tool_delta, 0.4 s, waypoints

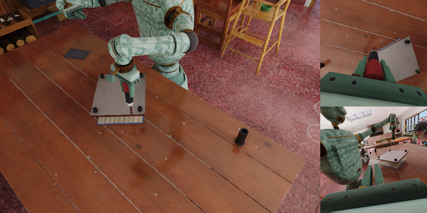R -479 699 1385, 76 5 -65, -65 0 -76, 8. L -136 668 691, 0 100 0, -75 0 66, 37. Base. Camera 972, -1 74 67, 100 1 0

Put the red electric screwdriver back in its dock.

R500500501500500500501 L500500499500500500463 B453546632
